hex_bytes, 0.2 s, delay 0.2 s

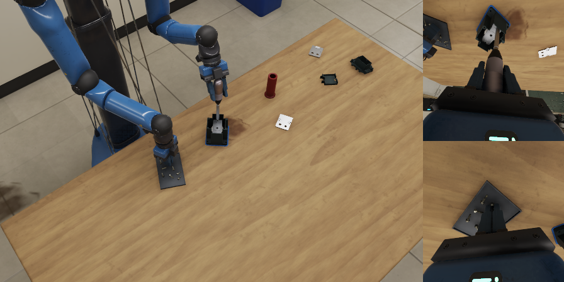R -175 1343 869, 1 100 -1, 46 0 89, 6. L 20 1152 1036, 19 88 -43, 91 0 41, 39. Base. Camera 1359, -1 81 58, 100 1 0

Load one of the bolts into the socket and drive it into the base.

800800800800800800FFB800800800800800800FC8800800800
